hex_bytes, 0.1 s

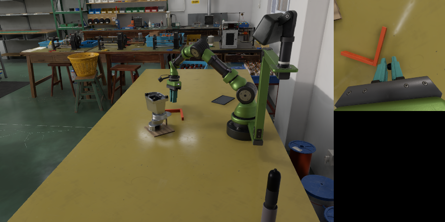R 18 586 1543, -6 99 -13, -50 8 86, 16. Camera 648, -1 39 92, 100 4 0

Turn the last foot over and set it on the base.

8BE72779D885948772FFF
